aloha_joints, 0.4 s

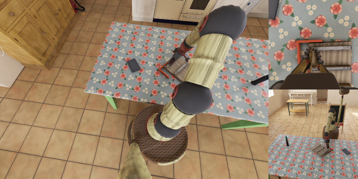R joints 40 18 32 91 18 37 -78, 505 -339 844, 17 10 -98, 40 -92 -2, 6. Torso joints 154. Base. Camera 32 168 1623, 38 -13 -91, -31 -95 0
[0.706, 0.317, 0.551, 1.586, 0.316, 0.651, -1.364, 0.04, 0.154, 0.000, 0.000, 0.000]

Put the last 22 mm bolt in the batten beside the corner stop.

[0.708, 0.327, 0.562, 1.583, 0.335, 0.633, -1.383, 0.00, 0.155, 0.000, 0.000, 0.000]
